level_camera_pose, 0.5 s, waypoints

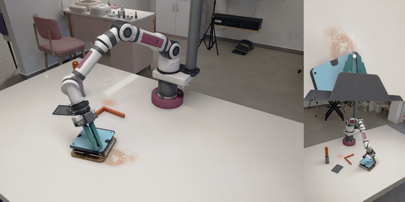R -204 627 680, 35 88 -32, -68 0 -73, 8. Camera 1455, 0 53 85, 100 0 0
R449657420535588468432500427008

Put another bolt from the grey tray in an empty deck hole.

R449658420535588467432500427000
